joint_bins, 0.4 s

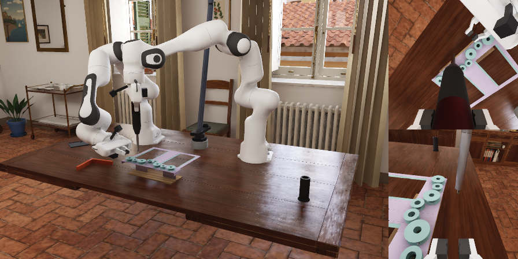R joints -16 34 29 122 82 59 25, 577 -93 135, 0 96 -27, 100 2 8, 11. L joints 20 16 18 95 -5 70 -8, 581 -15 355, 0 0 -100, -74 -67 0, 37. Camera 1797 916 669, -85 -45 -27, -46 89 -1

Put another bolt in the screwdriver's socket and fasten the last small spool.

114 96 115 165 107 123 71 34 119 93 121 188 138 101 155 87
